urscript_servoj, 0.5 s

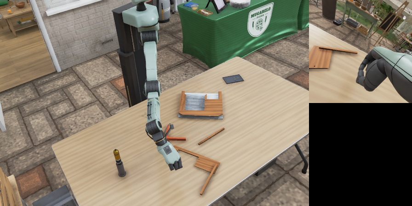R joints 43 58 39 24 -67 -28, 734 -461 100, 4 14 -99, 96 -27 0, 0, tips 22 47 129, 25 62 131, 8 53 86, -13 49 76. Torso joints 556. Base. Camera 1429 -1123 1331, -61 49 -63, 69 72 -10
servoj([0.7429, 1.0061, 0.6727, 0.4240, -1.1616, -0.4949])
rq_move(255)
set_thumb([0.022, 0.047, 0.129])
set_index([0.025, 0.062, 0.131])
set_middle([0.008, 0.053, 0.086])
set_ring([-0.013, 0.049, 0.076])
set_torso([0.556])
set_base([0.000, 0.000, 0.0000])

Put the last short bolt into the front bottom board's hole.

servoj([0.6852, 0.7628, 1.0142, 0.4095, -1.2431, -0.4643])
set_thumb([0.022, 0.048, 0.129])
set_index([0.025, 0.061, 0.130])
set_base([0.000, 0.000, -0.0002])
